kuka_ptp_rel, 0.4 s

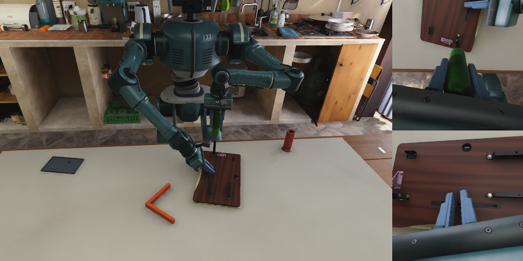R joints 84 11 -133 79 -25 15 -78, 450 54 791, 1 65 -76, 100 -1 0, 12. L joints 74 33 -81 123 -101 97 76, 337 85 958, 0 0 -100, -21 -98 0, 32. Torso joints 429. Base. Camera 1277 -111 1543, -83 10 -55, 10 99 2

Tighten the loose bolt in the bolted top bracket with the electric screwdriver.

R: PTP_REL {A1 0.04, A2 0.01, A3 -0.04, A4 0.10, A5 -0.02, A6 -0.10, A7 0.03}
L: PTP_REL {A1 0.19, A2 0.22, A3 0.23, A4 0.05, A5 0.29, A6 0.14, A7 -0.18}
L: GRIP(0.1)
